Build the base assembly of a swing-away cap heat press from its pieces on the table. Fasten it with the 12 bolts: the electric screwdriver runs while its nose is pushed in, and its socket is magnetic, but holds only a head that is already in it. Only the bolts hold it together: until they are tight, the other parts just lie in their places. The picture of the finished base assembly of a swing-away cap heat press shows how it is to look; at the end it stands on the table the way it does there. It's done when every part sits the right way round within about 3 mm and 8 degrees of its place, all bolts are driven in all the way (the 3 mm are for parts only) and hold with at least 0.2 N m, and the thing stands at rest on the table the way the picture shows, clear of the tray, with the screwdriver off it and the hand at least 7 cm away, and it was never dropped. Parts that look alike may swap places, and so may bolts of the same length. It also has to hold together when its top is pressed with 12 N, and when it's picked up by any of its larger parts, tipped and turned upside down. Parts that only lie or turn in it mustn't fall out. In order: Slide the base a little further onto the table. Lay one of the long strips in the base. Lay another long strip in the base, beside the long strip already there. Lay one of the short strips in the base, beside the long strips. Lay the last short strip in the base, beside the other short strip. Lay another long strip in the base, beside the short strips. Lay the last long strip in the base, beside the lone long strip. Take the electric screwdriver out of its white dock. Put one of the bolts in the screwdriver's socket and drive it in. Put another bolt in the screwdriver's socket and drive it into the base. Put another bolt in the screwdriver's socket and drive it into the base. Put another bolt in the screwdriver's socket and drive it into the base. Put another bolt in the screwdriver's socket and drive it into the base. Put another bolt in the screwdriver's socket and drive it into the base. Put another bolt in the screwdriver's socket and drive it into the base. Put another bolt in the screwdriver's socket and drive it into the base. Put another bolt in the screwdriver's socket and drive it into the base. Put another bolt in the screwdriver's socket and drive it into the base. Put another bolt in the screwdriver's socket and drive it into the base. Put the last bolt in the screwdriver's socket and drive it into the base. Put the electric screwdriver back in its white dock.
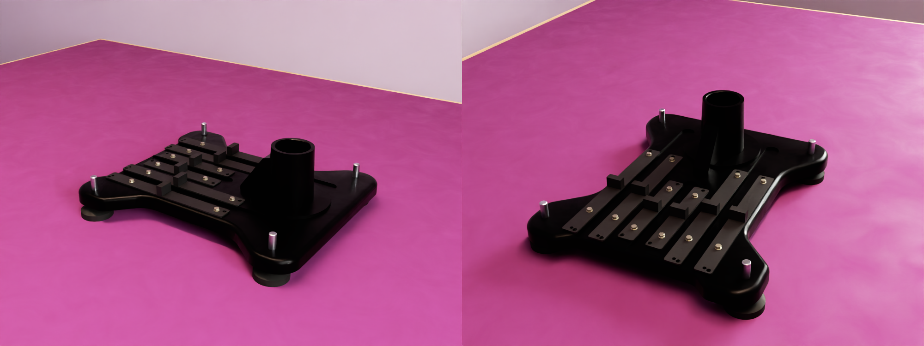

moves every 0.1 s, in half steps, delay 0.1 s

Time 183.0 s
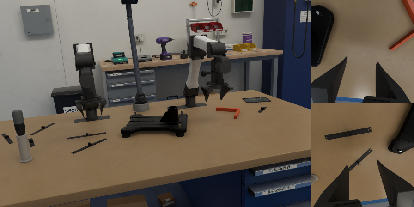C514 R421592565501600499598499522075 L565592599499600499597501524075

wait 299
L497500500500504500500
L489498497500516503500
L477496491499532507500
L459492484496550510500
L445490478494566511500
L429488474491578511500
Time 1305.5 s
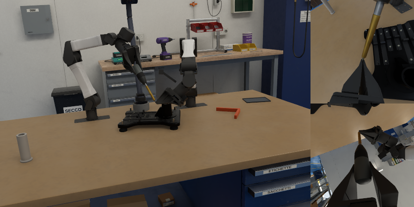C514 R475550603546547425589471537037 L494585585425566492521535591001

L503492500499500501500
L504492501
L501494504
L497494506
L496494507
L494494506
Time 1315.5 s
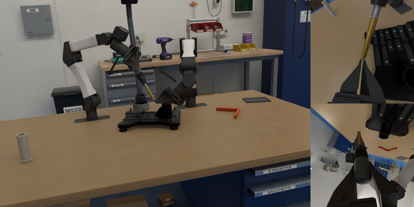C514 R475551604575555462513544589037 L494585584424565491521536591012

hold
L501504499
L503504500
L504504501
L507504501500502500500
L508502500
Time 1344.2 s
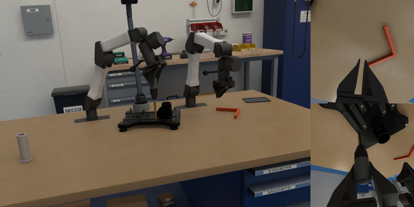C514 R492567594535591478555499583037 L576594621500600500587500549012

R497494503
R500496503
R503498503
R507498499
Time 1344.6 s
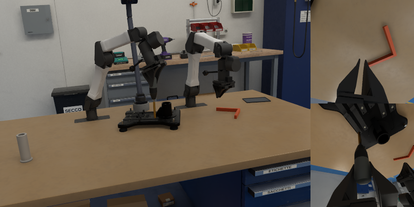C514 R492567595534592478555499584037 L576594621500600500587500549012

R510498496
R511498494
R510502496
hold
R509500494
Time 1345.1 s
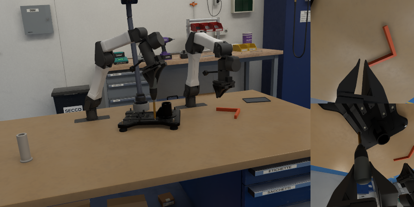C514 R492568595533592479555499584037 L576594621500600500587500549012

R509496492497500494500
R509498492
R511498492
hold
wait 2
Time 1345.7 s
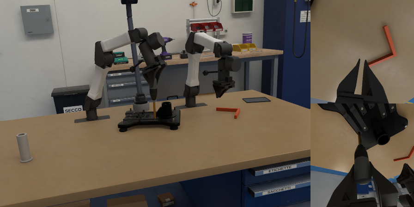C514 R492568594534592479555499584037 L576594621500600500587500549012

hold
R513496493
hold
R513496493497500494500
R511496494
hold
R513498493496500493500
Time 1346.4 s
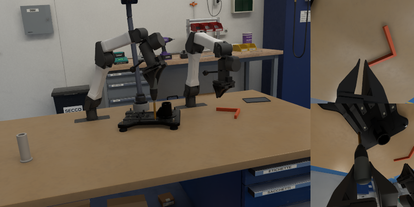C514 R493568594534592479555499584037 L576594621500600500587500549012

R514496494
R516494493
hold
hold
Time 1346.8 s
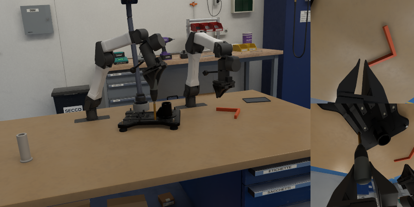C514 R493569594534592479555499584037 L576594621500600500587500549012

hold
R514490492
hold
hold
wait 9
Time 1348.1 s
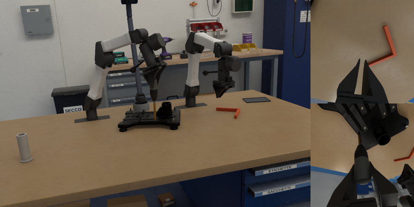C514 R493569594534592479555499584037 L576594621500600500587500549012

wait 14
R514494492
R513496493
R510502493497500494500
R507506496
R504512496499500496500
R500518497500500497500
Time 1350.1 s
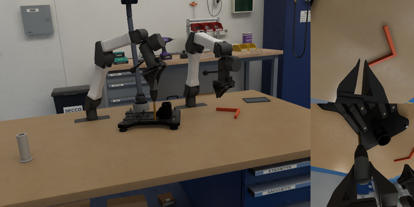C514 R492569594534592478555499584037 L576594621500600500587500549012

R497518500501500499500
R496518501501500501500
R497518503503500503500
hold
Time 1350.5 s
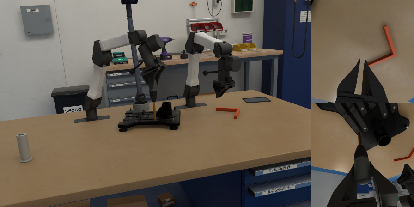C514 R492570594535591478555499583037 L576594621500600500587500549012

hold
hold
hold
hold
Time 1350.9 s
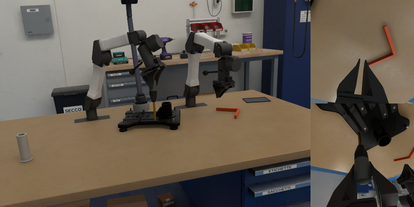C514 R492571595535591478555499583037 L576594621500600500587500549012

hold
hold
hold
hold
